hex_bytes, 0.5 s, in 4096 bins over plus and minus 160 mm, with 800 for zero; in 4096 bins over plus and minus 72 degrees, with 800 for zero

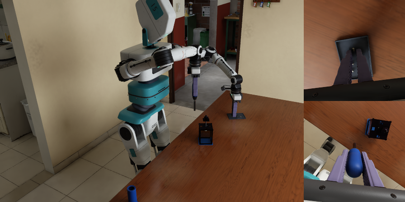R 223 658 1555, 0 100 0, -9 0 -100, 32. L 524 923 1752, 0 100 0, 4 0 100, 11. Base. Camera 1700, -2 41 91, 100 5 0

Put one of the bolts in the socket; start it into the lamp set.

800800800800800800D4D8017FD8347F47FA7E7F1A800800800
